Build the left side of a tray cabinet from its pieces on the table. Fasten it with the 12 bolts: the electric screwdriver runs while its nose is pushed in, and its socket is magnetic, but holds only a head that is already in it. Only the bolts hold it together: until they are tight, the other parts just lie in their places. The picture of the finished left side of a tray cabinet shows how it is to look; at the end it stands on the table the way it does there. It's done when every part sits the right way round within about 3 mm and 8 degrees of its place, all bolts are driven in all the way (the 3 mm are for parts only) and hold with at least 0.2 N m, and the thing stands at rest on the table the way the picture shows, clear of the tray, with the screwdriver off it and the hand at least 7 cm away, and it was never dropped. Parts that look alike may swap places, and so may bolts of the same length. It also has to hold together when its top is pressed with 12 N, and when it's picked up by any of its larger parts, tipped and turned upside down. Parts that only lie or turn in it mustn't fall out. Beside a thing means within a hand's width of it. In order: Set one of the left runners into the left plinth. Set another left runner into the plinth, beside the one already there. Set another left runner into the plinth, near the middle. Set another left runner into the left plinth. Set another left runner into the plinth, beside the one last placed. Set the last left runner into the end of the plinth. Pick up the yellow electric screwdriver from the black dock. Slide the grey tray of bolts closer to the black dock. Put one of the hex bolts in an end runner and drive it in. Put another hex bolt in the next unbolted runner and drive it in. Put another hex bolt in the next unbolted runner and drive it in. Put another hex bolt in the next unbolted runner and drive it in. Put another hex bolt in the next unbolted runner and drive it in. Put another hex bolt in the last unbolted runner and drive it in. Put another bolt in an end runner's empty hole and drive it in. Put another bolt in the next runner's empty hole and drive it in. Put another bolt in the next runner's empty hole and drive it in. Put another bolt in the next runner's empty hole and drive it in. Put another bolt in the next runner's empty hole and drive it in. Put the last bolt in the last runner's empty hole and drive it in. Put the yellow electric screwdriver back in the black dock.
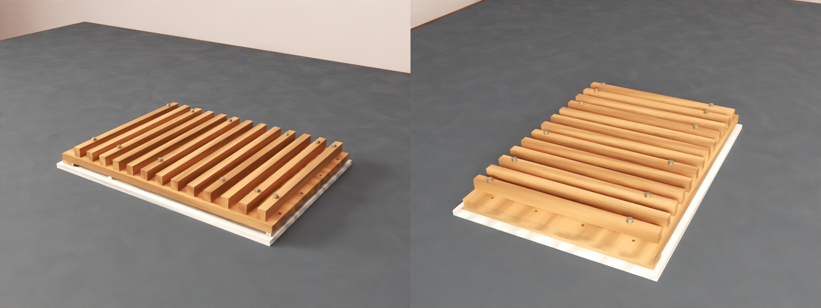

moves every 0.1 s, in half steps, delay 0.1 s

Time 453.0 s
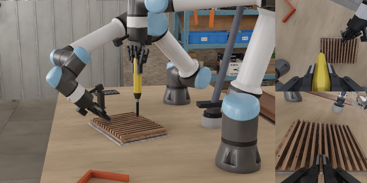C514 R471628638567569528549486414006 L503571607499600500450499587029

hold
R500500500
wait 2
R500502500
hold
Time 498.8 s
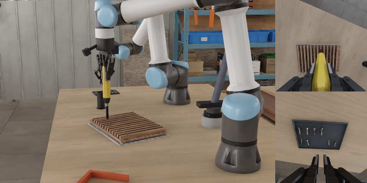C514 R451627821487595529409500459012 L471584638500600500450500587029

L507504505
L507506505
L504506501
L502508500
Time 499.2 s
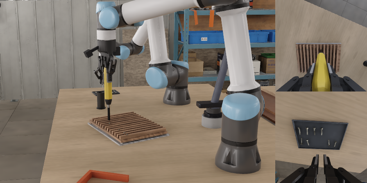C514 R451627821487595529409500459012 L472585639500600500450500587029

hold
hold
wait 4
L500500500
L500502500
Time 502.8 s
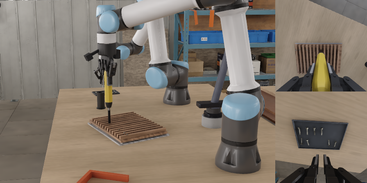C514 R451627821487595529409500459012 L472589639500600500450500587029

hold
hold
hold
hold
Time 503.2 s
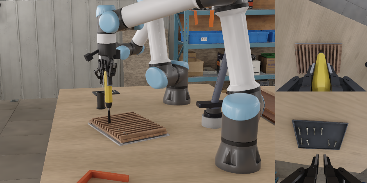C514 R451627821487595529409500459012 L472589639500600500450500587029

hold
hold
hold
L500506500
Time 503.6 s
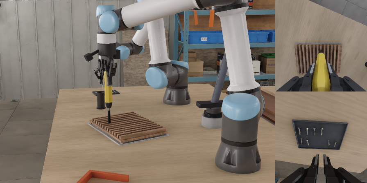C514 R451627821487595529409500459012 L472589639500600500450500587029

hold
hold
hold
L502506498
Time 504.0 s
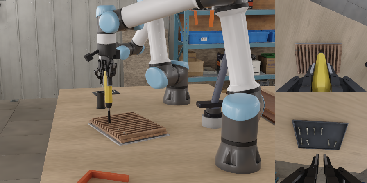C514 R451627821487595529409500459012 L472589639500600500450500587029

hold
L500506500
hold
hold
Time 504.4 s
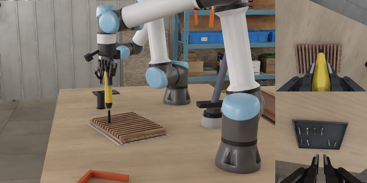C514 R451627821487595529409500459012 L472589639500600501450500587029

hold
L500508500
hold
hold
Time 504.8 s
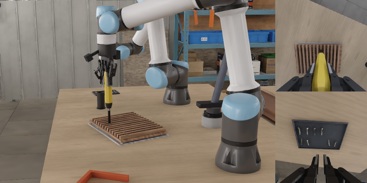C514 R451627821487595529409500459012 L472589639500600500450500587029

hold
hold
hold
hold
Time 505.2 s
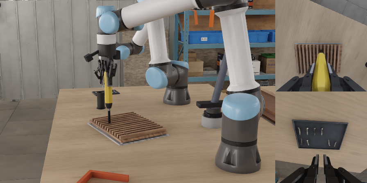C514 R451627821487595529409500459012 L472589639500600500450500587029

hold
hold
hold
L502508498
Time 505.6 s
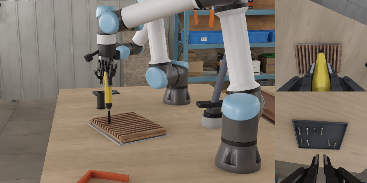C514 R451627821487595529409500459012 L472589639500600500450500587029

hold
L500506500
hold
hold
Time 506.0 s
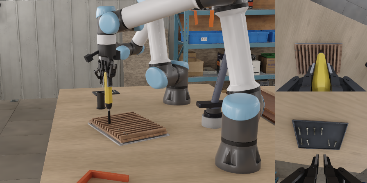C514 R451627821487595529409500459012 L472590639500600501450500587029

hold
hold
hold
L502508500
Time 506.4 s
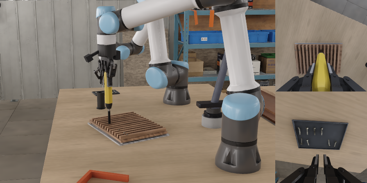C514 R451627821487595529409500459012 L472590639500600501450500587029

hold
L500506500
hold
hold
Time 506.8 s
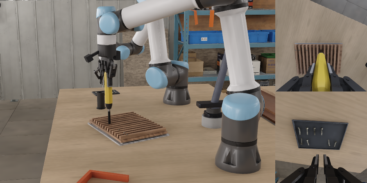C514 R451627821487595529409500459012 L472590639500600500450500587029

hold
hold
L502508498
hold
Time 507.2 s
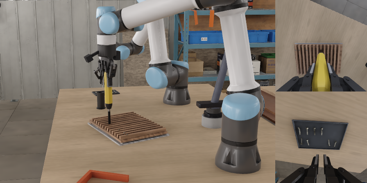C514 R451627821487595529409500459012 L472590639500600500450500587029

L500506500
L500506500
hold
hold
hold
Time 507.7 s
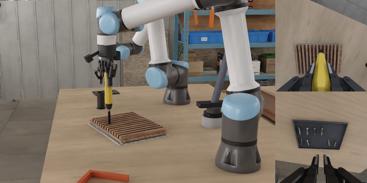C514 R451627821487595529409500459012 L472590639500600501450500587029

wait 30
R501502494504502501500 L500490500
R504504487509502504503 L500466498
R508508476516500507503 L500460498
R513512463524500510494 L498464500
R517518454529500513500 L504478497
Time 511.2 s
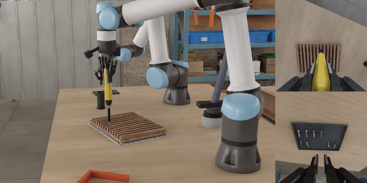C514 R451628818485592535408500460015 L472585638500600501450499587029

R517522454531500514500 L513486491
R515522462525502511500 L525484481
R513522473518502509500 L537478468
R506518487511500504500 L549470460
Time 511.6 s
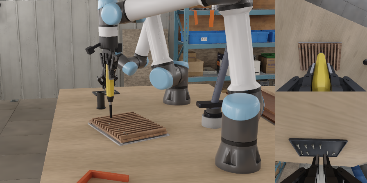C514 R455632809477582553408499461009 L475581636500600500451500587029

R501514496504500501500 L562466451498500500500
R500508500 L562466451
L553470457
L539478468
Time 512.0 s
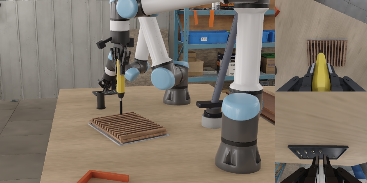C514 R456635807475579557408499461009 L487575626499600500451499587029

L526484479
L514490489
hold
hold
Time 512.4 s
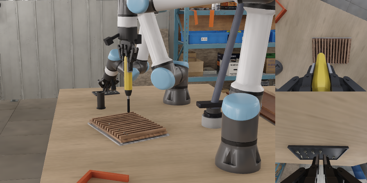C514 R456635807475579557408499461009 L494571621499600500451500587029

hold
hold
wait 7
R502500500
R504500499
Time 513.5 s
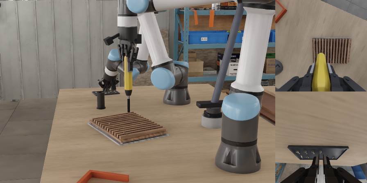C514 R456635807475579557408499461009 L494571621500600500451500587029

hold
hold
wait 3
R500502500
R500504498
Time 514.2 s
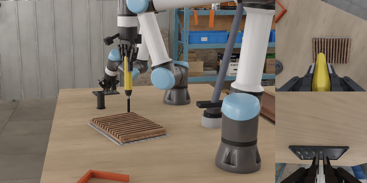C514 R456635807475579557408499461009 L494571621500600500451500587029

R500506500
R500506500
R500506500
R500508500
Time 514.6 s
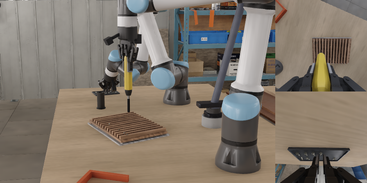C514 R456636807475579557408499461009 L494571621500600500451500587029

R500508500
R500506500
R500506500
R500508500
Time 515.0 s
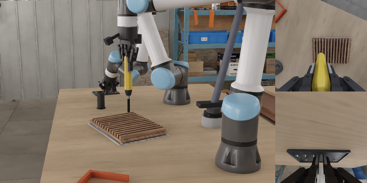C514 R456637807475579557408499461009 L494571621500600500451500587029

R500510500
hold
R500508500
R500506500
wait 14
R500506500498500500496
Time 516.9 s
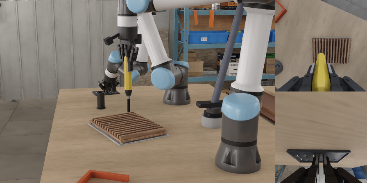C514 R456637807475578557408499461009 L494571621500600500451500587029

hold
hold
hold
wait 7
R500502500
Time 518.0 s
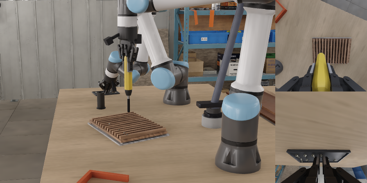C514 R456637807475578557408499461006 L494571621500600500451500587029

R500496500
R499486494500498498500
R497474486501496494500
R492470469502494487500
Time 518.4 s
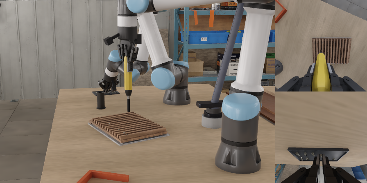C514 R456635806475579556408500460006 L494571621500600500451500587029

R486470450501490484500
R482476428501486475500
R476484411500482469500
R473490401499480465500
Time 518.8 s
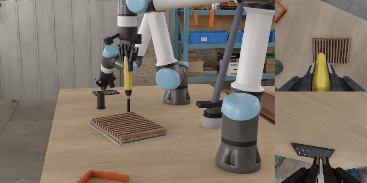C514 R453630793483581556413514452006 L494571621500600500451500587029

R475494401499480464500
R476492397497478464500
R478492396495478464500
R478492396493478467500
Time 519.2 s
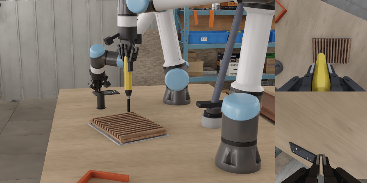C514 R447628771496584554429535439006 L494571621500600500451500587029

R476492399493478465500
R474492399493478465500
R474494399491478465500
R476494399489478465500
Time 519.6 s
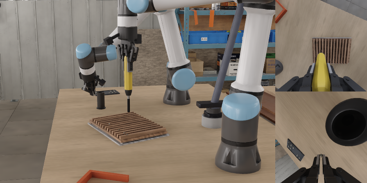C514 R442626749509585552451549428006 L494571621500600500451500587029

R480494400489478465500
R491494400487478466500
R503496400487478466500
R515498399487480466500
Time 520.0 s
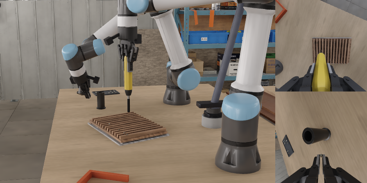C514 R439624726522585548478552418006 L494571621500600500451500587029

R525498397485480466500
R529496399483480467500
R531496398483480467500
R533496398483480467500
